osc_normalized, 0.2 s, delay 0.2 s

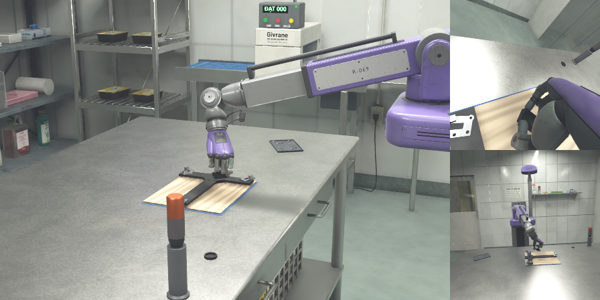R 603 168 54, 5 -9 -99, -56 82 -11, 3, tips 18 30 104, 18 65 105, 7 33 74, -8 30 67, -17 31 60. Base. Camera -70 1789 652, 37 -89 -28, -92 -38 -1

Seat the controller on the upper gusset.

[0.079, -0.167, 0.004, 0.001, -0.011, -0.242, 1.00, 0.000, 0.000, 0.000, 0.000, 0.000, 0.000, 0.000, 0.000, 0.000, 0.000, 0.000, 0.000, 0.000, 0.000, 0.000, 0.000, 0.000, 0.000]
